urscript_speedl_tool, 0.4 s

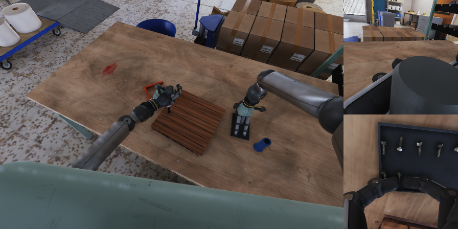R 374 758 433, -1 100 0, -11 0 -99, 5, tips 0 -12 129, 23 102 129, 0 10 131, -23 103 129. L 34 577 512, 74 -2 67, 67 -4 -74, 0, tips 0 -3 137, 23 31 54, 0 16 78, -23 34 49. Base. Camera 768, 0 86 52, 100 0 0

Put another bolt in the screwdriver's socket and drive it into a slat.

speedl(in_tool([-0.001, -0.001, 0.012, 0.00, 0.00, 0.00]), a=5) # right
rq_move(246) # right
set_thumb([0.000, 0.000, 0.000]) # right
set_index([0.000, 0.000, 0.000]) # right
set_middle([0.000, 0.000, 0.000]) # right
set_ring([0.000, 0.000, 0.000]) # right
speedl(in_tool([0.000, 0.000, 0.000, 0.00, 0.00, 0.00]), a=5) # left
rq_move(255) # left
set_thumb([0.000, 0.000, 0.000]) # left
set_index([0.000, 0.000, 0.000]) # left
set_middle([0.000, 0.000, 0.000]) # left
set_ring([0.000, 0.000, 0.000]) # left
set_base([0.000, 0.000, 0.000])
